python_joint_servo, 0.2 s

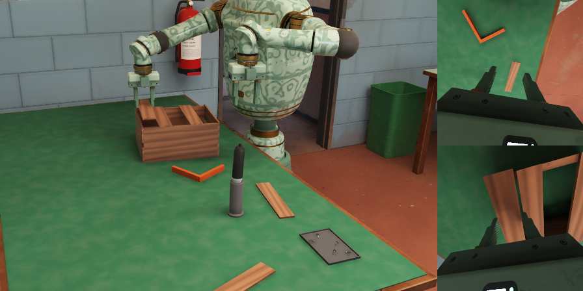R joints 75 17 -69 77 108 -122 28, 538 -86 177, -1 0 -100, -93 37 1, 46. L joints 101 73 -91 120 130 -113 -27, 398 339 277, 0 0 -100, -93 36 0, 57. Torso joints 342. Base. Camera 1393 1532 741, -56 -74 -37, -81 59 2
right.servo_j([1.301, 0.290, -1.203, 1.340, 1.889, -2.130, 0.494])
right.gripper.move(0.046)
left.servo_j([1.771, 1.270, -1.587, 2.098, 2.268, -1.969, -0.469])
left.gripper.move(0.057)
torso.move(0.342)
base.move(0.000, 0.000, 0.000)

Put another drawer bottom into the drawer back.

right.servo_j([1.281, 0.281, -1.201, 1.323, 1.853, -2.108, 0.468])
right.gripper.move(0.040)
left.servo_j([1.770, 1.271, -1.586, 2.098, 2.267, -1.967, -0.470])
